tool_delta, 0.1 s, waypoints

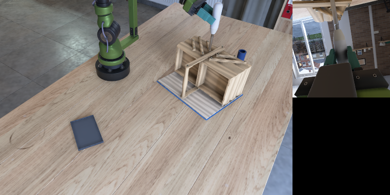R 272 455 932, 75 39 -54, 58 0 81, 33. Camera 1533, 0 69 72, 100 -1 0

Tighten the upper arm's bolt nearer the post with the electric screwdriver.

R501499503500501500467
